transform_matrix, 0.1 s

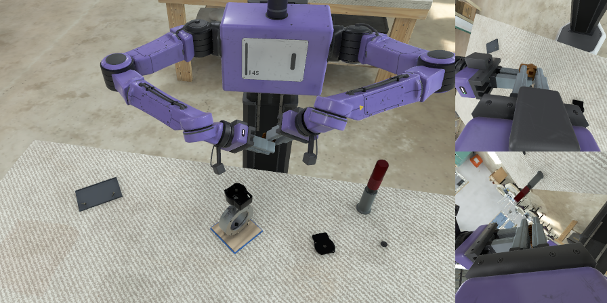R 441 1 313, -23 84 -50, -37 -55 -75, 12. L 422 17 336, -37 -55 -75, -20 84 -51, 19. Camera 1136 -5 1008, -69 -10 -72, -12 99 -3
right matrix: 0.898 -0.375 -0.232 0.441 -0.012 -0.548 0.836 0.001 -0.441 -0.748 -0.497 0.313; gripper: 0.012
left matrix: -0.906 -0.197 -0.374 0.422 0.043 0.837 -0.545 0.017 0.421 -0.510 -0.750 0.336; gripper: 0.019

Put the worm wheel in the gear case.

right matrix: 0.897 -0.375 -0.233 0.442 -0.011 -0.547 0.837 0.001 -0.441 -0.749 -0.495 0.313; gripper: 0.028
left matrix: -0.906 -0.197 -0.374 0.422 0.043 0.837 -0.545 0.017 0.420 -0.510 -0.750 0.336; gripper: 0.000
